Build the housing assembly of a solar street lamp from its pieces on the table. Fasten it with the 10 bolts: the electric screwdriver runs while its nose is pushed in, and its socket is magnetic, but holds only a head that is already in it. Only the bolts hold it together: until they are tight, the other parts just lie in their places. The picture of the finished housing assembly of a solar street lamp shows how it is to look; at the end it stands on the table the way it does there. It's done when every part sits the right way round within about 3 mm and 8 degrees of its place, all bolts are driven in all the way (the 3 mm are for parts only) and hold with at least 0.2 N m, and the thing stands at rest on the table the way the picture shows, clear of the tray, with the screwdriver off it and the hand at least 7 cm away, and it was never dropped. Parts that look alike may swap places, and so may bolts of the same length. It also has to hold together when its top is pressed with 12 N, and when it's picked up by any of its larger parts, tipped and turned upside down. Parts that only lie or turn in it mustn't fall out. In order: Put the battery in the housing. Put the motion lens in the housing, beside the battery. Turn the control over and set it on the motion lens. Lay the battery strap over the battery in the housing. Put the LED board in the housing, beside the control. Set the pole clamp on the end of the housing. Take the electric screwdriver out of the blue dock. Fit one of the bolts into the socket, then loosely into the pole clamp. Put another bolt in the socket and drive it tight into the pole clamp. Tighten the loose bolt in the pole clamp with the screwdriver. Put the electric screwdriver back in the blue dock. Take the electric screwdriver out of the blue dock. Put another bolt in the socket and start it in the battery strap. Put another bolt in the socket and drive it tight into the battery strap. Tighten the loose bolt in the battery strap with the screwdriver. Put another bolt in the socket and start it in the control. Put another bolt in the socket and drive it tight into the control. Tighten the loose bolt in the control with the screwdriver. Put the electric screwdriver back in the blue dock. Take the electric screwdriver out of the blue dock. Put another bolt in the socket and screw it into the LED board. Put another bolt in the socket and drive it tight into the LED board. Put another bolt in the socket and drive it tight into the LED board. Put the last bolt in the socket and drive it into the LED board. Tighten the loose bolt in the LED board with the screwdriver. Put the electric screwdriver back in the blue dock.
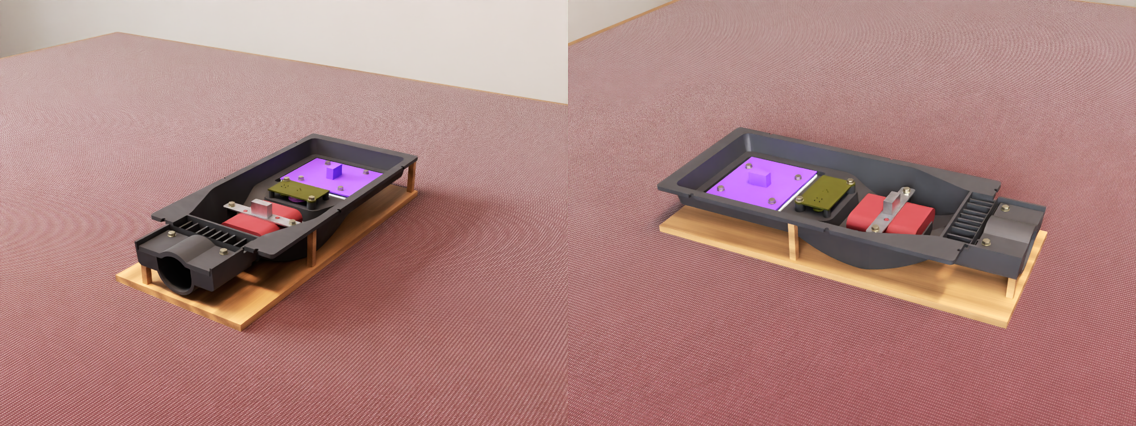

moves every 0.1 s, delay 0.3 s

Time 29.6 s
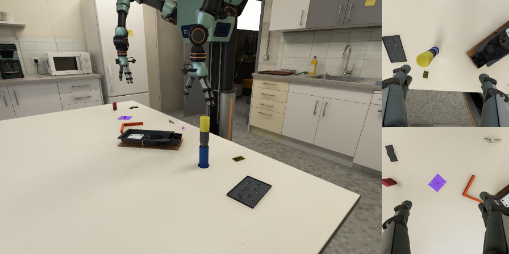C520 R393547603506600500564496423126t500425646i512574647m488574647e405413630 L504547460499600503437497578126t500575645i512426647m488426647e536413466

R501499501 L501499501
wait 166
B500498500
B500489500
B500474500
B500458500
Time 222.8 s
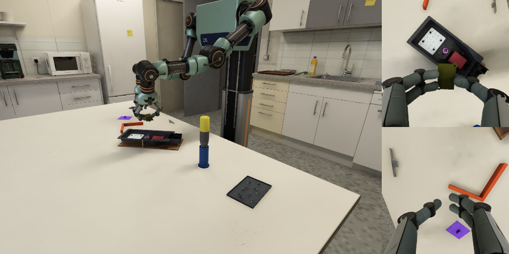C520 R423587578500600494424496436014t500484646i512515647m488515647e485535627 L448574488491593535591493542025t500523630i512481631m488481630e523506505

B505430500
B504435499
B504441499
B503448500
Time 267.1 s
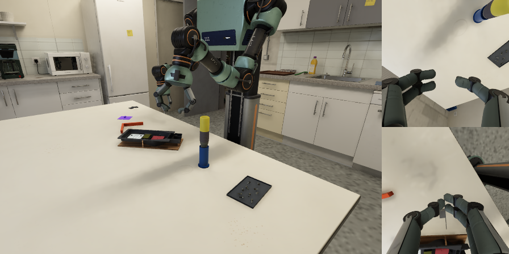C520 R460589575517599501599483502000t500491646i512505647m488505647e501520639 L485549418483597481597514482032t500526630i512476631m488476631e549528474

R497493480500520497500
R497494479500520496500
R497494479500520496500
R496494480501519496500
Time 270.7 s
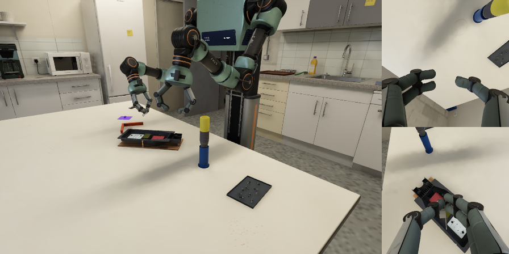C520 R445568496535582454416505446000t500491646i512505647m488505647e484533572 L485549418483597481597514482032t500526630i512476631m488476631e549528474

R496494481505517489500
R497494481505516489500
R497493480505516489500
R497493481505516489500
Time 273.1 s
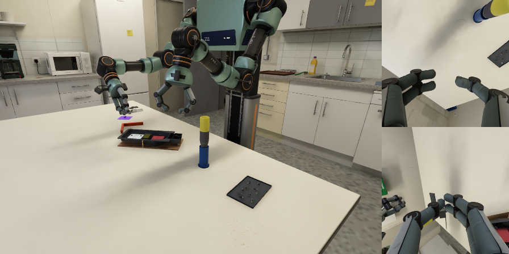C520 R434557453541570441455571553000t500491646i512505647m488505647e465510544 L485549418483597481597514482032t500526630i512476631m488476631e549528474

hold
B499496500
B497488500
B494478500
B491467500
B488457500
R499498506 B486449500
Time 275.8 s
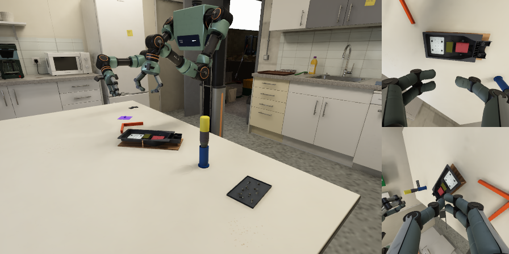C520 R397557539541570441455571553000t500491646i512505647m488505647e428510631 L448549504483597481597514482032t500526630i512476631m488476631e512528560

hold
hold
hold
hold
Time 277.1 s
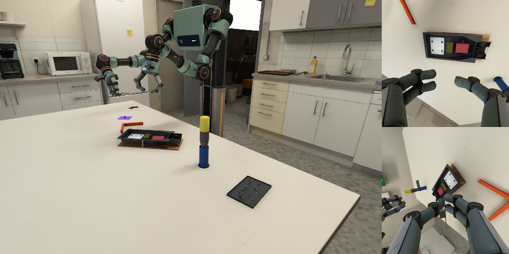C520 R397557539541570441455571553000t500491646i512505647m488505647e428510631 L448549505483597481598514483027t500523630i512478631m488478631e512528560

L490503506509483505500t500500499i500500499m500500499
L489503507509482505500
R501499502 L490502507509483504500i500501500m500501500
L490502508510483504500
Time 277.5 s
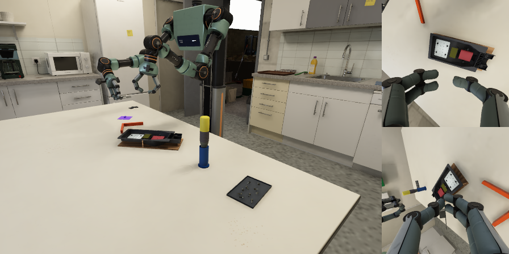C520 R400561535541570441455571553000t500491646i512505647m488505647e428508628 L444551508481597487598520504024t500521630i512480631m488481631e511527560

L490501507510483504500
Ri500494497 L490502507510482503500t500499500i500501500m500501500
L491501507510483502500
Rm500492496 L491501507510483502500
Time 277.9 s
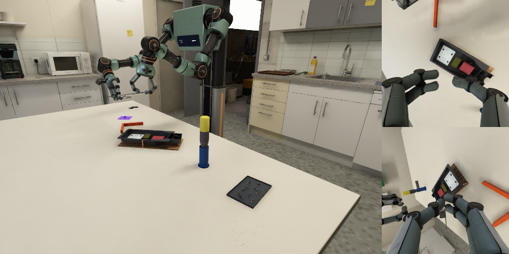C520 R400561535541570441455571553000t500491646i512505647m488505647e429508628 L439552511478597496592522531022t500520629i512481630m488481630e509526559

L491501507510483502500i500501500m500501500
Rm500493497 L491501507510483502500m500500501
Rt500508496 L491501507510483501500t500500501
L491501507510483501500
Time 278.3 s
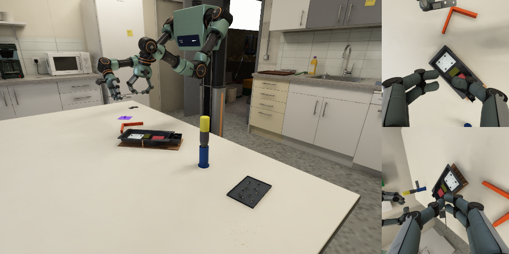C520 R400561535541570441455571553000t500491646i512505647m488505647e429508628 L435553514476597503583519553021t500520629i512482630m488482630e507525558

L491501508511483500500i500499501
L492501509511483500500
L492500509511483500500
L492500509511483499500
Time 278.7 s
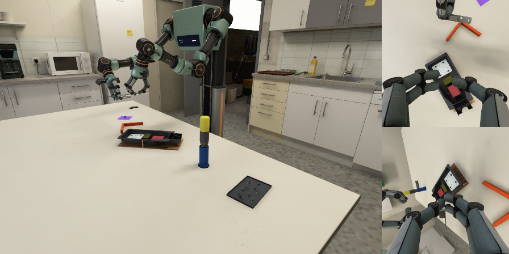C520 R400561535541570441455571553000t500491645i512505647m488505647e429508628 L430553518473595512565509576020t500520630i512483630m488482631e506523557

L492500508511484499500
L492500508511484499500
L493499508511484498500
L493497508511484497500
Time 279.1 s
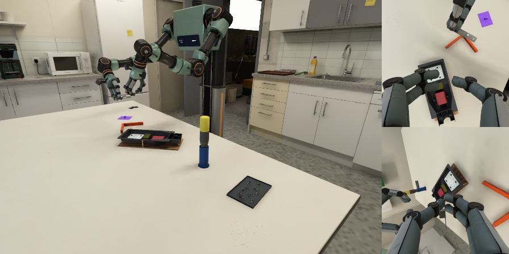C520 R400561535541570441455571553000t500491645i512505647m488505647e429508628 L426553521471594520547496588021t500520630i512482631m488482631e504522556

L492497509512483497500
L492497509512483497500
L493498508511484497500
L493497508511485497500
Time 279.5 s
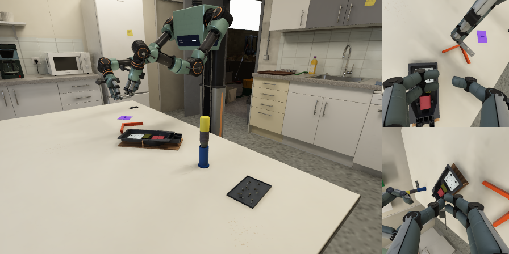C520 R400561535541570441455571553000t500491645i512505647m488505647e429508628 L422553525469591529522478595021t500520630i512482631m488482631e503521555

L493497508512484496500
L493497507512485496500
L494498507512485495500
L495498508512485495500
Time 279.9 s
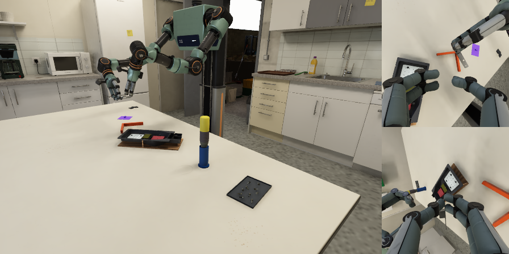C520 R400561535541570441455571553000t500491645i512505647m488505647e429508628 L418552528466587536499462592021t500520630i512482631m488482631e501520554

L494497508512484495500
L494497508512485494500
L494496508512485494500
L494499508511487494500
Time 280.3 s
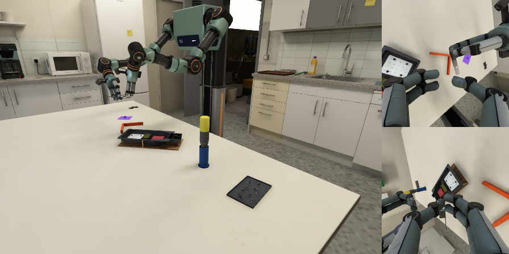C520 R400561535541570441455571553000t500491645i512505647m488505647e429508628 L415551531464583543477447582021t500520630i512482631m488482631e500518553

L492505510509489495500
L491511512506493497500
L492512511503497499500
L494510508
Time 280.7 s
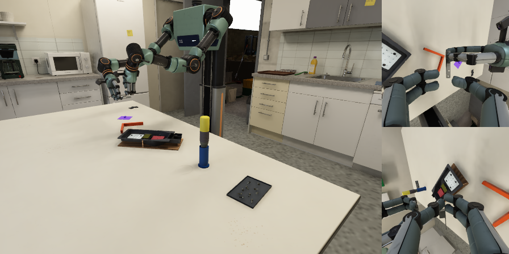C520 R400561535541570441455571553000t500491645i512505647m488505647e429508628 L412550533463579548458439567021t500520630i512482631m488482631e499517553

L497505504
hold
L501499501
hold
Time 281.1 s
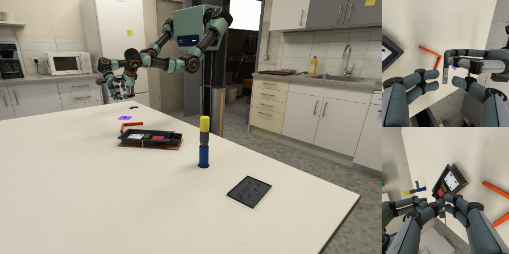C520 R400561535541570441455571553000t500491645i512505647m488505647e429508628 L408555537462577551452437561021t500520630i512482631m488482631e497516554

Ri500494498
hold
hold
Ri500493497
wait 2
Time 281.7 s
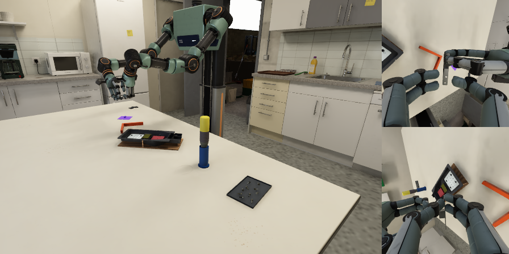C520 R400561535541570441455571553000t500491645i512505647m488505647e429508628 L408555537462577551452437561021t500520630i512482631m488482631e497516555

hold
hold
hold
hold
hold
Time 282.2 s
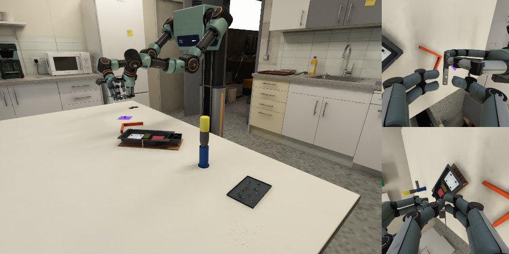C520 R400561535541570441455571553000t500491645i512505647m488505647e429508628 L408555537462577551452437561021t500520630i512482631m488482631e497516555

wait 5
L501500502
L498506505
L496511508
L495512509
Rt500508497 L497509508
L498507507
L499506506
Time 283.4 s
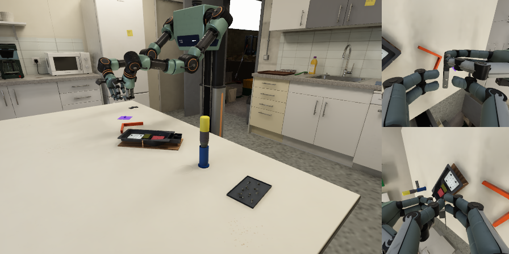C520 R400561535541570441455571553000t500491645i512505647m488505647e429508628 L407558539462577551452437561021t500520630i512482631m488482631e496516556

hold
hold
Lt500499500i500501500m500501500
Lt500495500i500506500m500506500
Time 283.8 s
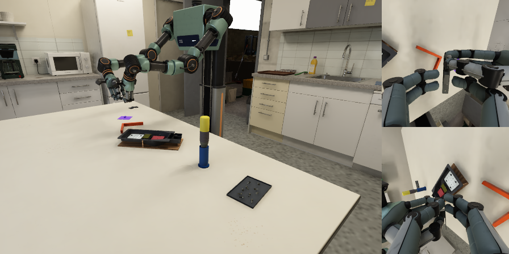C520 R400561535541570441455571553000t500491646i512505647m488505647e429508628 L406562542462577551452437561021t500520630i512482631m488482631e496517557

Lt500495500
Lt500496500i500506500m500506500
Lt500497500i500506500m500506500
Lt500497500i500506500m500506500
Lt500496499i500506499m500506499
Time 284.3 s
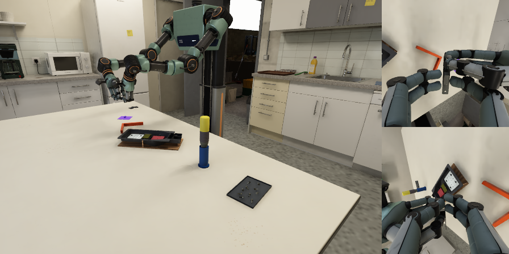C520 R400561535541570441455571553000t500491646i512505647m488505647e429508628 L406562542462577551452437561012t500515630i512487631m488487631e496517557

Lt500500499i500501499m500501499
Lt500499498i500502498m500501498
Lt500497497i500503497m500502498
Lt500495497i500504497
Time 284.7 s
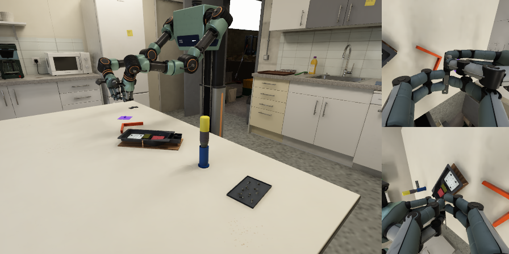C520 R400561535541570441455571553000t500491646i512505647m488505647e429508628 L406562542462577551452437561004t500513630i512491632m488492631e496517557

Lt500496498i500504498
Lt500496498i500505498m500503499
hold
hold
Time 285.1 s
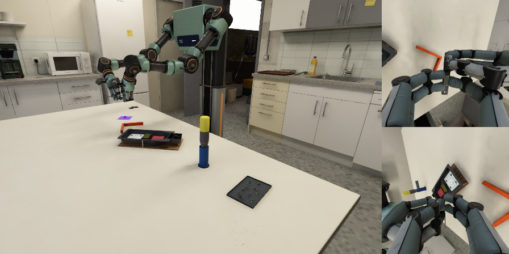C520 R400561535541570441455571553000t500491646i512505647m488505647e429508628 L406562542462577551452437561003t500512628i512492630m488493630e496517557

hold
Li500505498
Rt500506497i500495498m500495498 Lt500495498
Rt500502499i500498499m500498499
Rt500499500i500501500m500501500 Li500506497
Rt500498500i500502500m500502500
Rt500497500i500503500m500504500
Rt500496500i500504500m500505500 Lm500502500
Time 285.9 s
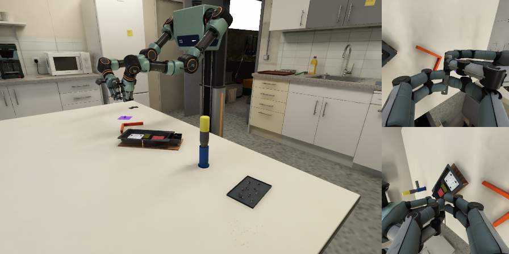C520 R400561535541570441455571553000t500491646i512505647m488505647e429508628 L406562542462577551452437561002t500512629i512492631m488494630e496517557

Rt500495500i500506500m500506500 Li500507497
Rt500498500
hold
hold
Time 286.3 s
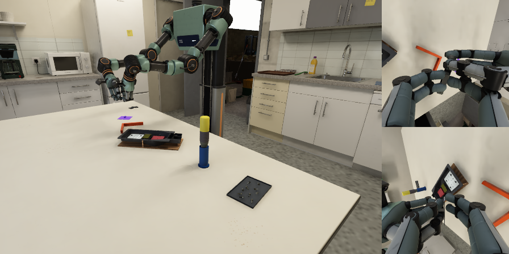C520 R400561535541570441455571553003t500488646i512508647m488508647e429508628 L406562542462577551452437561000t500511629i512492631m488495629e496517557

R501497502
R498494505
R495490509
R494488511
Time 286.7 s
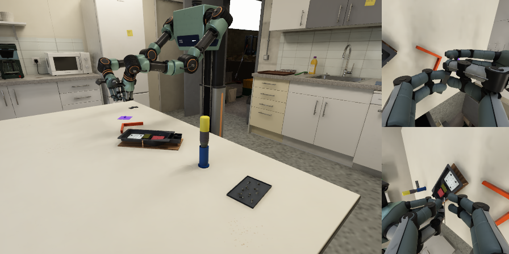C520 R400561535541570441455571553010t500485646i512513647m488513647e429508628 L406562542462577551452437561000t500511629i512493631m488495630e496517557

R495489510 Li500506496
R498492506 Lt500496498
hold
hold
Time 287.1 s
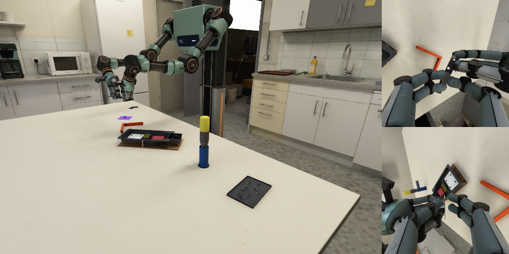C520 R398558538541570441455571553011t500485646i512513647m488513647e428509630 L406562542462577551452437561000t500511629i512493631m488496630e496517557

hold
hold
hold
hold
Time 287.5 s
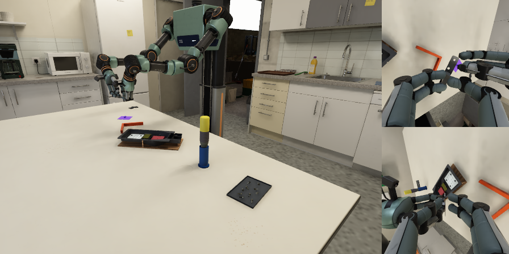C520 R397556539541570441455571553011t500485646i512513647m488513647e428510631 L406562542462577551452437561000t500511629i512493631m488496630e496517557

hold
hold
hold
hold
hold
Lm500501500
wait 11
Li500507495
hold
hold
Lt500496499
hold
hold
R499496504 L502497499t500496498
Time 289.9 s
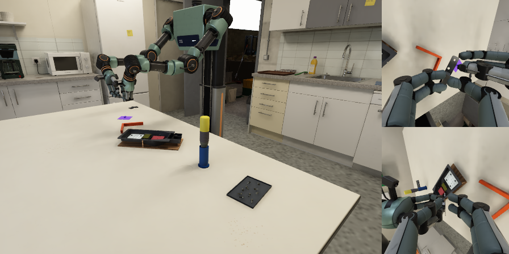C520 R397556539541570441455571553011t500485646i512513647m488513647e428510631 L406562542462577551452437561000t500511629i512493631m488496630e496517557

R493488510 L507492494500499499500
R487484518499499501500 L512491488499497497500
R485490526499496506500 L516502485499492493500
R488502530499492511500 L518514484499488490500
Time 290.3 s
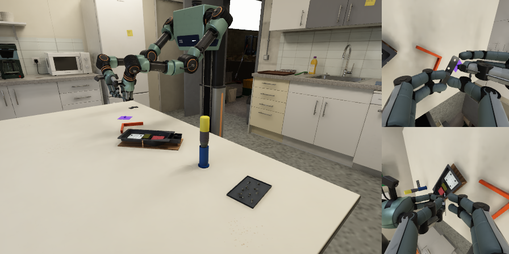C520 R397556539541570441455571553011t500485646i512513647m488513647e428510631 L406562541462577551452437561000t500511629i512493630m488496630e496517557

R491513529499489514500 L520520484498486488500
R494519527499488514500 L521520484497486488500
R495521527499487515500 L522520484497485488500
R496521528499487515500 L524520483497485488500
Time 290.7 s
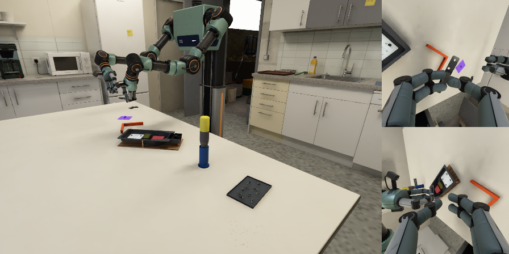C520 R392553547539572442449569551011t500485646i512513647m488513647e427513636 L410562536464580547443441557000t500511629i512493630m488496630e498518555

R498520529500487514500 L524518483497485489500
R499520529501487514500 L525518483496485489500
R498518529501486514500 L525517483496484489500
R498518529502485513500 L525516483496484490500
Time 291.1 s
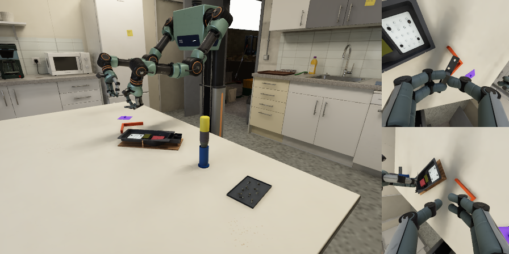C520 R389562560532579448425555537011t500485646i512513647m488513647e429518642 L420572527470589536422456544000t500511629i512493630m488496630e502521555

R498517530502485513500 L526515483495484490500
R499516530502485512500 L527514483495485490500
R499515531503485512500 L528513483495485490500
R499515532504485512500 L529512483494484490500
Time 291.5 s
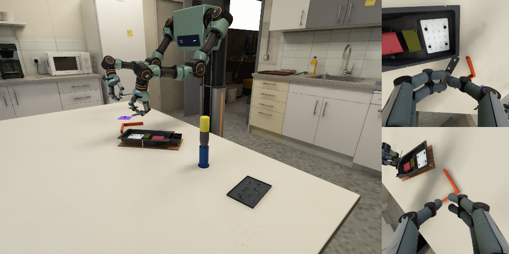C520 R388569570526585454412540524011t500485646i512513647m488513647e432523648 L429580520477594527409469529000t500511629i512493630m488496630e507523555

R499513531504484511500 L528511484493484491500
R499512531504484510500 L528511484493484491500
R500510530504484510500 L529511484493484491500
R500509529505484510500 L527513486494486493500
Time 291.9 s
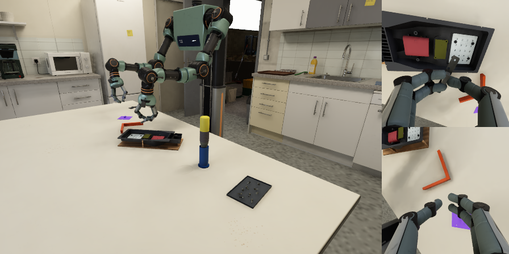C520 R387577585519591464402521503011t500485646i512513647m488513647e436528655 L441587511487598515401486507000t500511629i512493630m488496630e511525554

R500508530505483509500 L521521490495489495500
R500507530505483509500 L513525495496493497500
R501506531506483508500 L506523500498497498500
R501505531506483507500 L501514501
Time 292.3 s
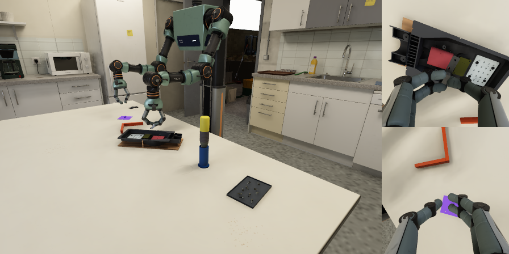C520 R387582596514595471402509484011t500485646i512513647m488513647e440531661 L452592504496600505401497488000t500511629i512493630m488496630e516527554

R502504531506483507500 L500505501
R502503530506483507500
R503501527506485506500 L501499501
R502500522506488504500
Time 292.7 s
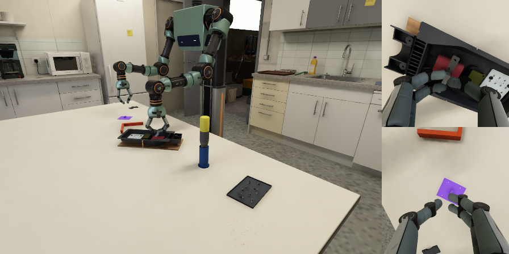C520 R387586611507598483409499458011t500485646i512513647m488513647e444533668 L456602502500600500402500479000t500511629i512493630m488496630e516527554

R501500516504491503500
R500500509502495502500
R501500505501498501500
hold
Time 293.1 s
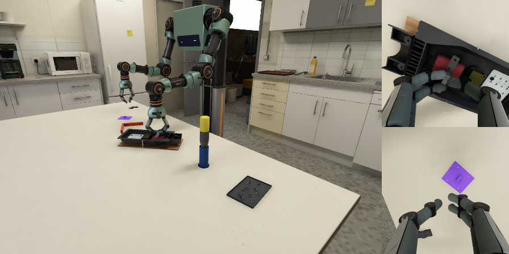C520 R388587622502600492420497440011t500485646i512513647m488513647e448535674 L456602502500600500402500479000t500511629i512493630m488496630e516527554

hold
hold
Lm500500501
hold
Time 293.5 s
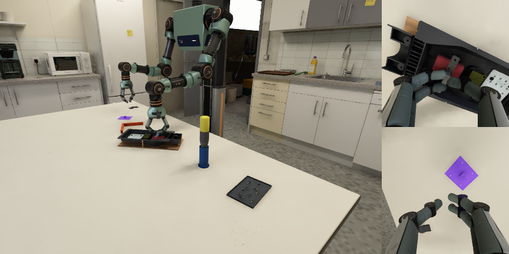C520 R388587625500600494423496436011t500485646i512513647m488513647e448535675 L456602502500600500402500479000t500511629i512493630m488496630e516527554

hold
Lm500501500
Lm500501499
hold
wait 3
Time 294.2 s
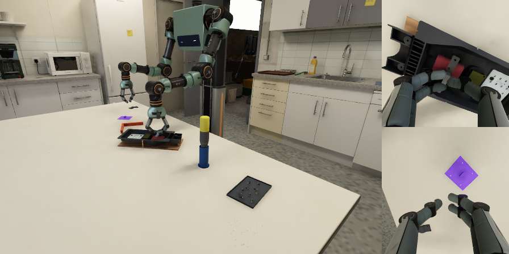C520 R388587625500600494423496436011t500485646i512513647m488513647e448535675 L456602502500600500402500479000t500511629i512493630m488496631e516527554

L500501500500499500500
L500504500500498500500
L500505500500497500500
L500504500500497501500
L500504500500498501500
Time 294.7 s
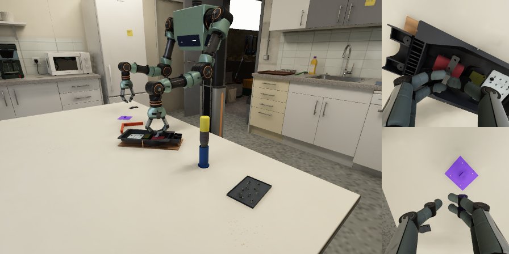C520 R388587625500600494423496436011t500485646i512513647m488513647e448535675 L456603502500600500402500479000t500511629i512493630m488496631e516527554

L501505501
L500505501
L500505500
hold
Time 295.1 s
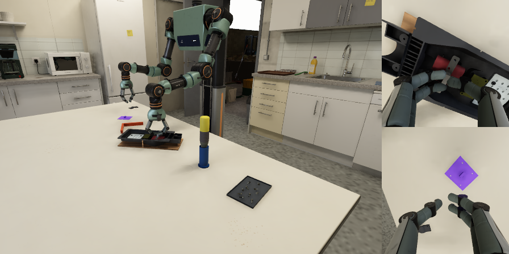C520 R388587625500600494423496436011t500485646i512513647m488513647e448535675 L456605501500600501403500475000t500511629i512493630m488496631e515527554

hold
hold
hold
hold
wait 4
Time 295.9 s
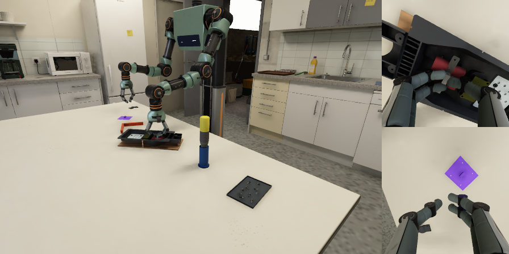C520 R388587625500600494423496436011t500485646i512513647m488513647e448535675 L456607501499600500403500475000t500511629i512493630m488496630e514526553

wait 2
L501500501i500506496
Lt500498499i500503498
Lt500501500i500499500m500499500
Lt500502500i500498500m500498500
Lt500503500i500497500m500496500
Lt500504500i500496500m500495500
Lt500508500i500492500m500487500
Lt500505500
Lt500502500m500493500
hold
